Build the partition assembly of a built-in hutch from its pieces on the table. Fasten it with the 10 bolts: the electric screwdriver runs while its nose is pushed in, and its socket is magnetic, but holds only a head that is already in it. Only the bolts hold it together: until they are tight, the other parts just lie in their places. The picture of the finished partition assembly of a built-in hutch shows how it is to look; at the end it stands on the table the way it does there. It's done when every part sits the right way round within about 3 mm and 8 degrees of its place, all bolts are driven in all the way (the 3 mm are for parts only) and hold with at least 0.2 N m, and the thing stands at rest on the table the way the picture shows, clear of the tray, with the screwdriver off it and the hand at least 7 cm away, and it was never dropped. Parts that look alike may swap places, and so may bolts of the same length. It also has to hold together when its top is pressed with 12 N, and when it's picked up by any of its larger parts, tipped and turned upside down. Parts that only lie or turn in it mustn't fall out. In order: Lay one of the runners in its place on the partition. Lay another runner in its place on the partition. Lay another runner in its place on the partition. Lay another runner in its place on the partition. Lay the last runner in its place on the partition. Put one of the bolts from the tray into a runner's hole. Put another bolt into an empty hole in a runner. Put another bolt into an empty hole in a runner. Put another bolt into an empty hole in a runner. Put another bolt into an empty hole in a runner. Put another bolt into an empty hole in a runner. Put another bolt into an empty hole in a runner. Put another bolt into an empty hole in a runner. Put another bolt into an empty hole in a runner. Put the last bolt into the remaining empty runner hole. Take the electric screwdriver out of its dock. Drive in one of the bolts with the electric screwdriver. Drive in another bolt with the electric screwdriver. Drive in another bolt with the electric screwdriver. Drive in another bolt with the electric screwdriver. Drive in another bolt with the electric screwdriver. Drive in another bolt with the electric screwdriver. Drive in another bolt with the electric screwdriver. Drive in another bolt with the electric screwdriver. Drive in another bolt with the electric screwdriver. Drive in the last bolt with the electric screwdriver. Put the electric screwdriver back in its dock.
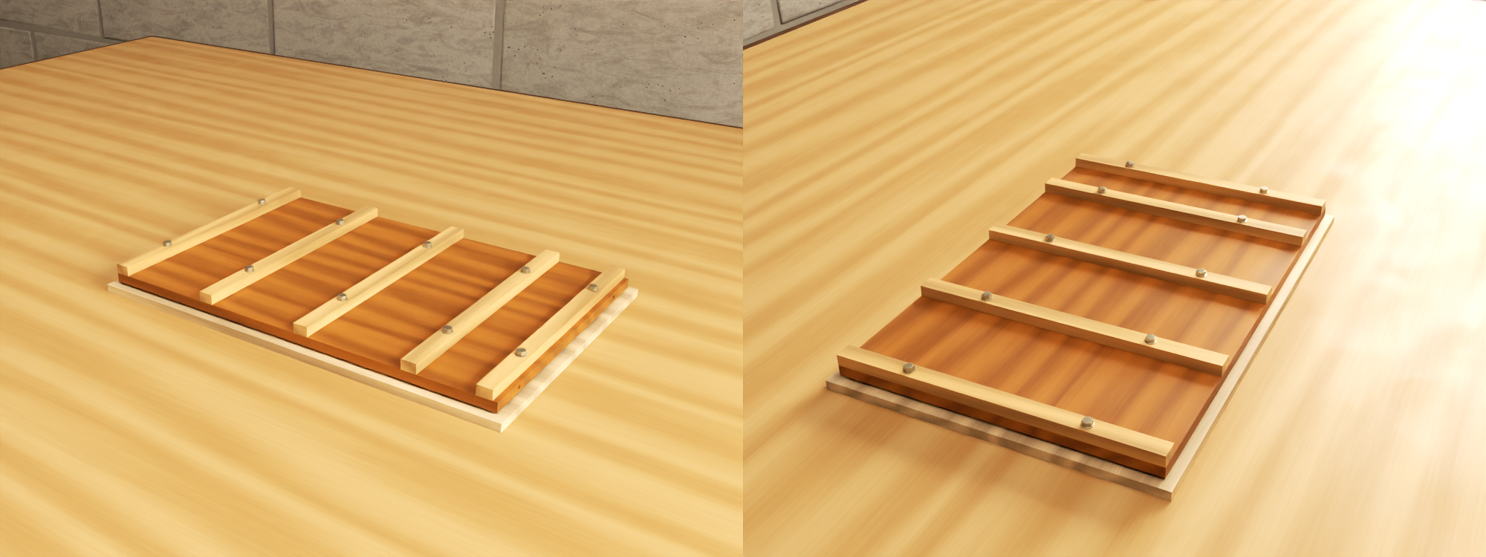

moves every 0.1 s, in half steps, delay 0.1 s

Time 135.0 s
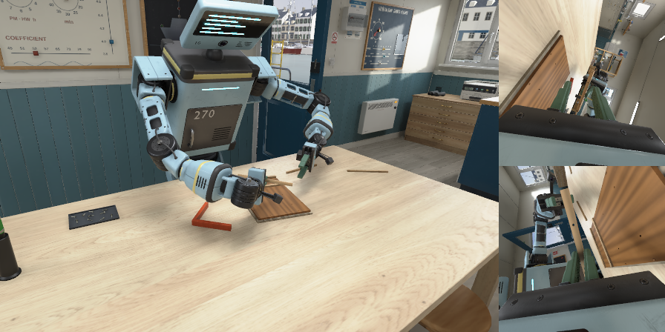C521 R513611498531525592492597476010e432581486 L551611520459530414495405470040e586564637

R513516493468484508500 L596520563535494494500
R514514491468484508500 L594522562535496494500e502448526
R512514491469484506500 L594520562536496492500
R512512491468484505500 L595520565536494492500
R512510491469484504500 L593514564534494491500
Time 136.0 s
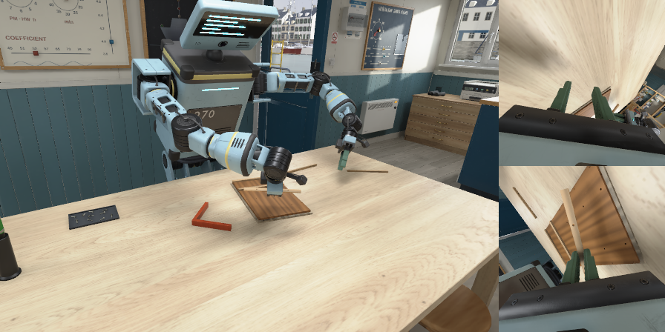C521 R520618493503574567498567426010e450565488 L599620555474579444492441420040e587542649

R516510488469484499500 L595512565533492488500
R516512488469484499500 L597510564532492488500
R517510486468484496500e512478504 L599510565532492488500
R517510486469484495500 L596508566532492488500
R517510486469486495500 L596508566533490486500
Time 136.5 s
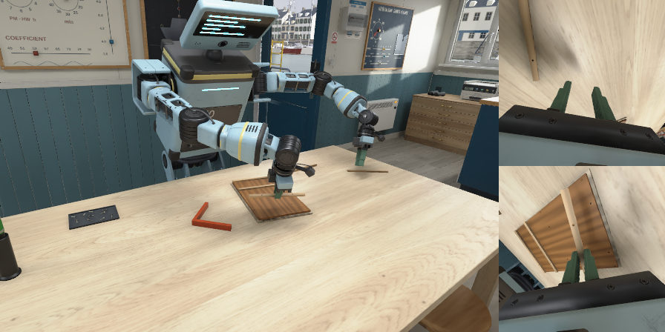C521 R524622489495592539513539409010e454560490 L628624575487595472496471404040e588541644

R517512489469486495500 L593514564532490488500
R517510489470484493500 L583518556527492487500
R517516489471484491500 L565522544522496489500
R516524491474488493500 L544522528515498492500
R513528493482490495500 L521522511507498495500
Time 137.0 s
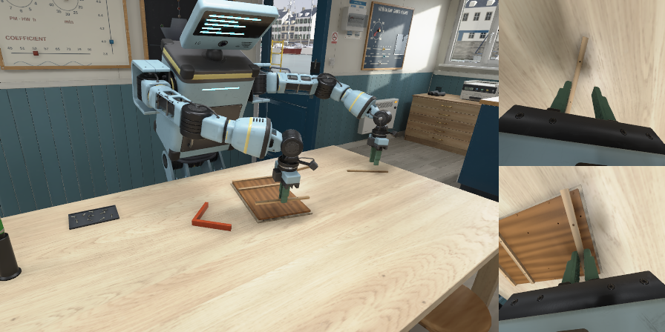C521 R529625486497599510528510405010e455557490 L652628593499600497503497400040e590544631

R506530497488494496500 L506522501504500497500
R504530497493498496500 L501516498
R501526498
R500516500 L498502499
R498508499
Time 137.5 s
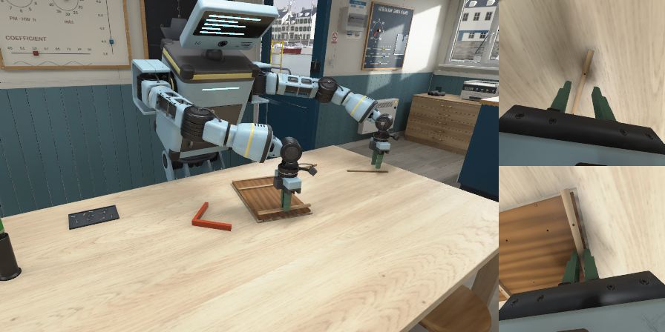C521 R531633485501600499533499406010e456560491 L654632595501600501504501400040e591547626

hold
hold
R500500500
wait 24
R500502500
R500504500499500502500
R500506500
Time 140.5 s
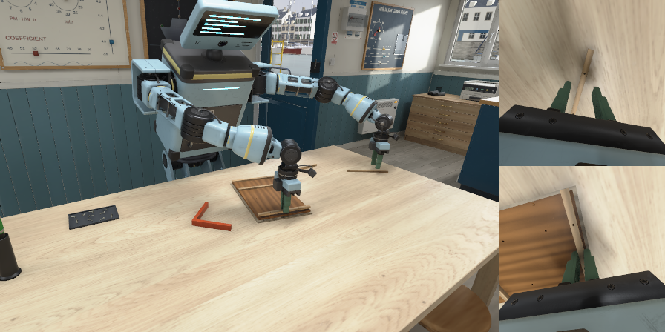C521 R531634485501600500533499406010e456561491 L654632595501600501503501400040e591547626

R500506500
R500506500
R500506500
hold
hold
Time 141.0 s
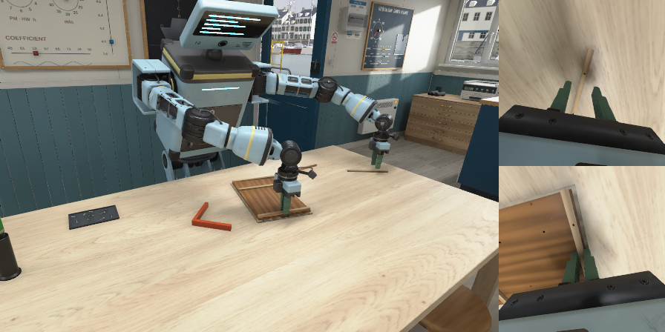C521 R531635484500600499533499406010e457561492 L654632595501600501503501400040e591547626

hold
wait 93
R499504502500500500514
hold
R500502500
hold
